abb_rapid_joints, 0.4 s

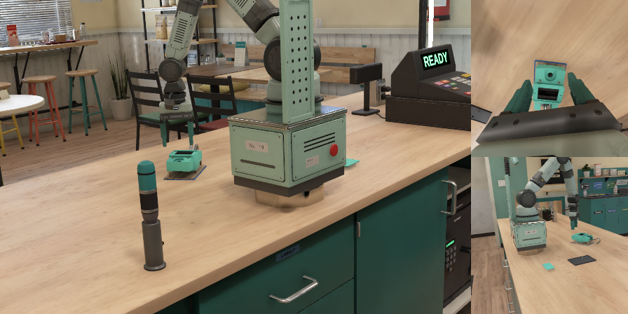R joints -3 39 13 123 -25 19 77, 384 63 122, 1 0 -100, 64 77 0, 70. Camera -1038 1251 552, 68 -69 -26, -72 -69 -5
MoveAbsJ [-3.1,39.5,12.6,123.3,-25.5,19.0,77.1], vmax, fine, tool0;
g_MoveTo 70.4;

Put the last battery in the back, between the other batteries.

MoveAbsJ [-11.2,37.7,14.3,127.5,-29.5,17.5,74.1], vmax, fine, tool0;
